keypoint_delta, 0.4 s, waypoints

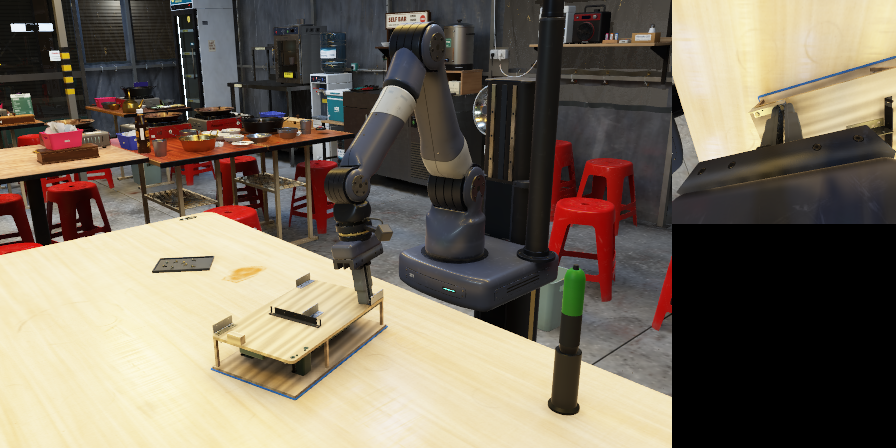R 44 491 1122, 13 99 -9, -55 0 -83, 6. Base. Camera 1332, -1 29 96, 100 3 0

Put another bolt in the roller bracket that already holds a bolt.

R500499499508501513491501488 B500500500
